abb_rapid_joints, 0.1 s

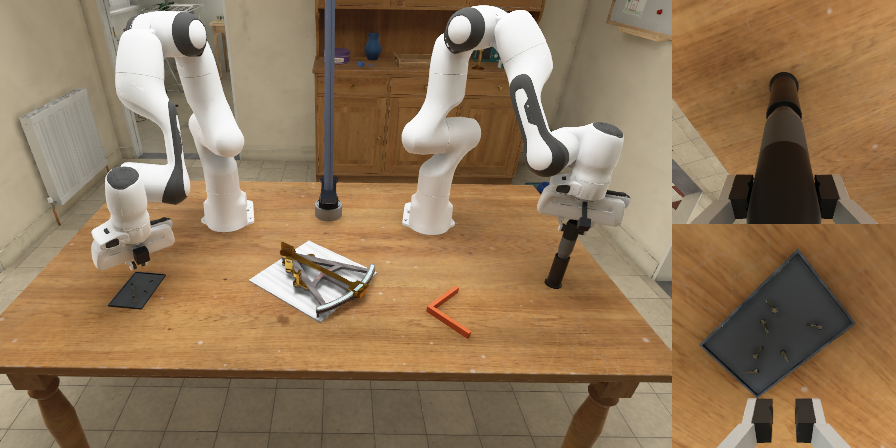R joints -53 8 32 150 -30 30 -36, 446 -507 103, -12 -15 -98, -67 74 -3, 14. L joints -13 -4 -32 146 -3 38 -62, 383 673 194, 1 0 -100, -34 -94 0, 37. Camera 1387 28 822, -85 0 -53, -1 100 1
T_ROB_R: MoveAbsJ [-52.6,7.9,31.7,150.0,-29.8,30.0,-36.4], vmax, fine, tool0;
T_ROB_R: g_MoveTo 13.8;
T_ROB_L: MoveAbsJ [-12.8,-4.4,-31.7,146.1,-3.2,37.6,-61.9], vmax, fine, tool0;
T_ROB_L: g_MoveTo 37.5;

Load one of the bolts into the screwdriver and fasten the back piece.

T_ROB_R: MoveAbsJ [-51.8,8.9,29.6,150.6,-27.9,28.4,-24.8], vmax, fine, tool0;
T_ROB_R: g_MoveTo 15.3;
T_ROB_L: g_MoveTo 27.5;
